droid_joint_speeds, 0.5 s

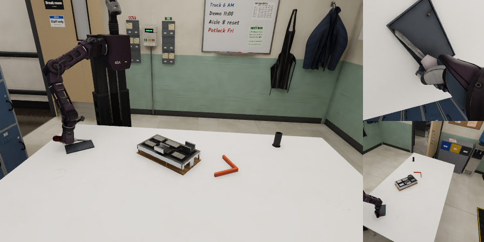R joints 58 65 -118 74 81 -50 21, 255 -457 23, -79 -13 -60, 61 -15 -78, 0, tips 30 53 87, 17 29 60, 5 28 60, -7 24 56, -18 24 54. Torso joints 773. Base. Camera 1539 -703 671, -68 61 -41, 66 75 2

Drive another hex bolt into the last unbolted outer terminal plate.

[-0.02, -0.06, 0.02, -0.11, 0.12, -0.10, -0.08, 1.00, 0.000, 0.000, 0.000, 0.000, 0.000, 0.000, 0.000, 0.000, 0.000, 0.000, 0.000, 0.000, 0.000, 0.000, 0.000, 0.000, 0.000, 0.000, 0.000]
